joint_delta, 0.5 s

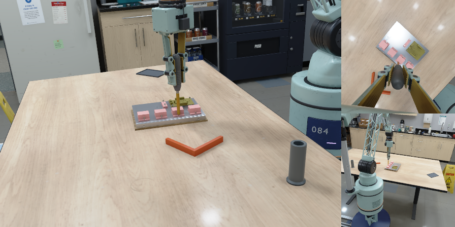R joints 56 21 123 0 36 -125, 352 -486 173, 0 0 -100, -93 37 -1, 31. Torso joints 5. Base. Camera 1488 57 550, -83 -42 -38, -43 90 -6

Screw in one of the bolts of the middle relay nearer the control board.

R500505501499497502470 B500500500
